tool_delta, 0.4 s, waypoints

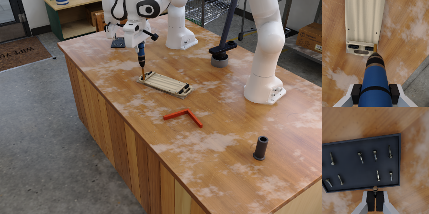R -324 865 1910, 3 100 -1, -14 0 -99, 2. L -118 711 1440, 6 99 -9, -45 -5 -89, 37. Camera 917, -1 60 80, 100 2 0

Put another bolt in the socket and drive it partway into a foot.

R528577456498529514498 L467479501487519500463
